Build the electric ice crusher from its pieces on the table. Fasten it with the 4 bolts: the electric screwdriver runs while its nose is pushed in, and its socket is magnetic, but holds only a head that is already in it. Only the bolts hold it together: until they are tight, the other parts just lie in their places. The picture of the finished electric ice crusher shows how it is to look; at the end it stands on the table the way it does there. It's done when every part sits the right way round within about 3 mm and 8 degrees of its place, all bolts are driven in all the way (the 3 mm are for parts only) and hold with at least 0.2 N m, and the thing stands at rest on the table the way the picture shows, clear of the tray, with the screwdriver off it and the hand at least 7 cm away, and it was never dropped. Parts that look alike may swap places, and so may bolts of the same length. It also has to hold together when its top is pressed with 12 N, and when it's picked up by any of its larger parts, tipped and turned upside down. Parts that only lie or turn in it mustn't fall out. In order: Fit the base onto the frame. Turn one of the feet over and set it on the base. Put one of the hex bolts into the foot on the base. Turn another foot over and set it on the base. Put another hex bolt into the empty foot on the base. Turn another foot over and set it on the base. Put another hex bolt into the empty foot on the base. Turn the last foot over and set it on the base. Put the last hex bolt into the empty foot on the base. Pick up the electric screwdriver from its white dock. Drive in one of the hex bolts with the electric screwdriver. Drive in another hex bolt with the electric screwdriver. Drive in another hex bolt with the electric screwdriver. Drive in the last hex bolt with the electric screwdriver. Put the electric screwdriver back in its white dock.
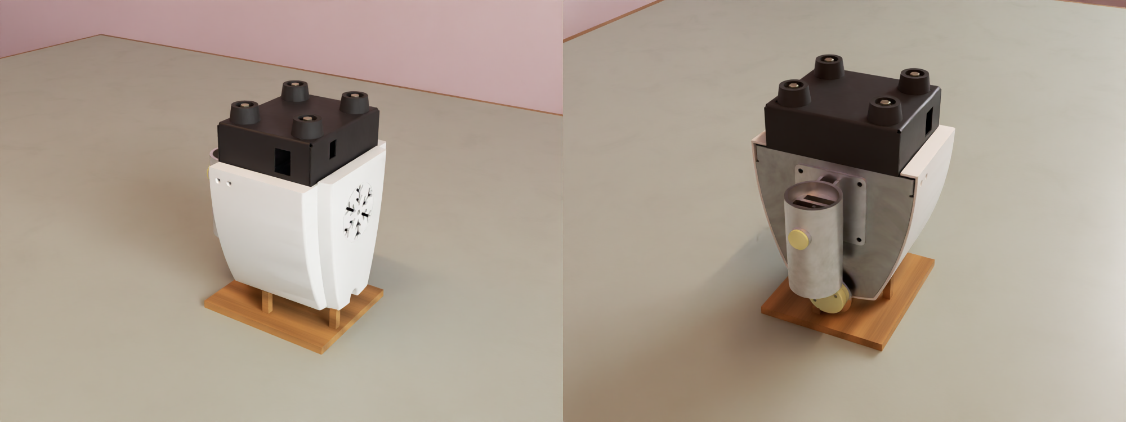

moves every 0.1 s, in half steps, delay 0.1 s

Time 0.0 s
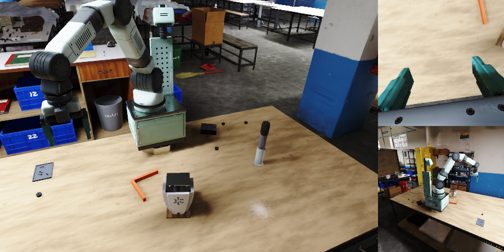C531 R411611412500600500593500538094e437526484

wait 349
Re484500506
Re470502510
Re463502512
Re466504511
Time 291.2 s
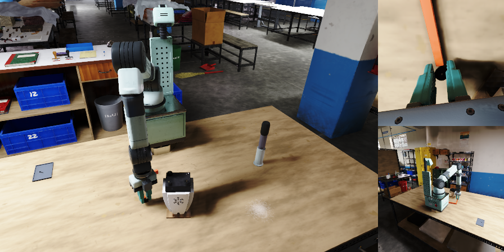C531 R459694430500600500584500555020e454557450

R493496508
R493496510
R493498508
R496500507
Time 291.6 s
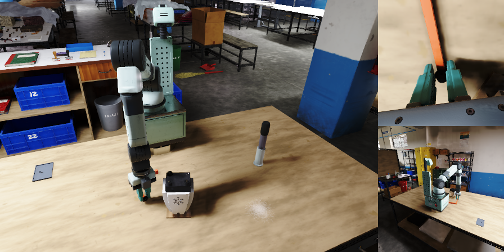C531 R458694432500600500584500555021e454556451

R495502509
R493504510
R493504510
R495504509
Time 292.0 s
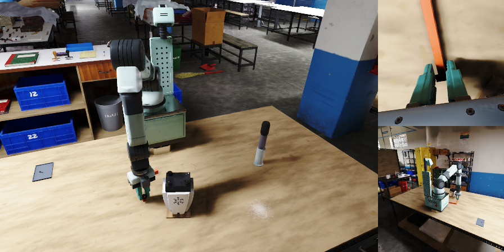C531 R457694433500600500584500555021e453556451

R496504505
R497504503
R496502505
R499500504500500500514
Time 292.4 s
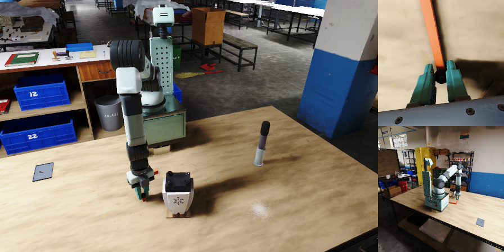C531 R456695435500600500584500555021e453556451

R499500502500500500508
hold
hold
R500498500
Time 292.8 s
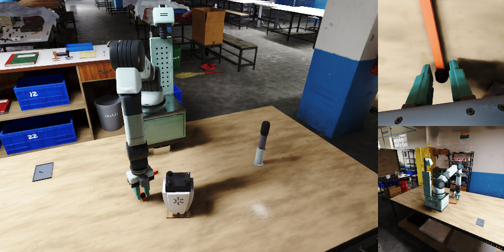C531 R455695435500600500584500555029e453556451

R500494500
R500492500
R500494500
R500496500
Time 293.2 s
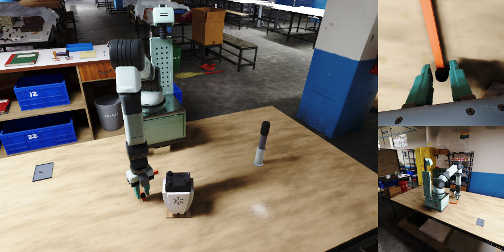C531 R455694435500600500584500555029e453555451

hold
hold
R500500500500500500497
R500500500500500500496
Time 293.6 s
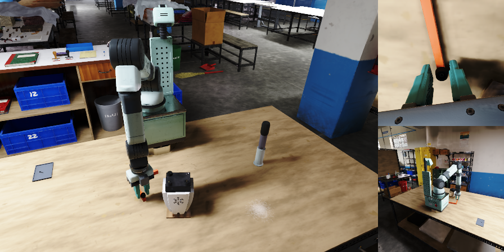C531 R455693435500600500584500555029e453555452

hold
R500500500500500500497
hold
R501500498500500500497
